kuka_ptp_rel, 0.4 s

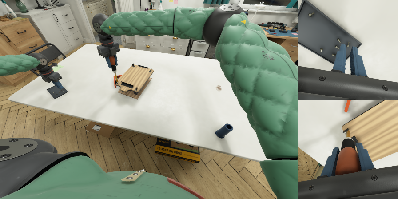R joints 101 -10 -96 78 -78 83 24, 662 389 231, -2 1 -100, 88 -47 -2, 34. L joints 39 96 -58 97 92 -71 3, 548 808 52, 0 0 -100, 0 -100 0, 11. Torso joints 606. Camera 136 29 602, 63 15 -76, 24 -97 1

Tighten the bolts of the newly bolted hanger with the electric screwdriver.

R: PTP_REL {A1 -0.30, A2 0.00, A3 -0.32, A4 -0.04, A5 -0.17, A6 -0.26, A7 0.65}
R: GRIP(0.0)
